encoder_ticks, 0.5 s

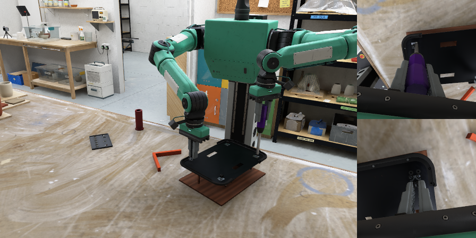R joints 87 -3 -109 53 -81 73 72, 688 75 115, 0 0 -100, -28 -96 0, 8. L joints 107 55 -111 114 -84 80 115, 529 274 252, 0 0 -100, 85 -53 0, 29. Torso joints 661. Base. Camera 1539 510 650, -80 -47 -38, -51 86 1
3037,2010,804,2656,1125,2876,2867,8,3267,2671,785,3344,1094,2955,3352,29,661,0,0,2048

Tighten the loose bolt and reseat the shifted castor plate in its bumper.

3037,2011,803,2657,1125,2875,2867,7,3274,2661,794,3350,1103,2963,3367,19,661,0,0,2048
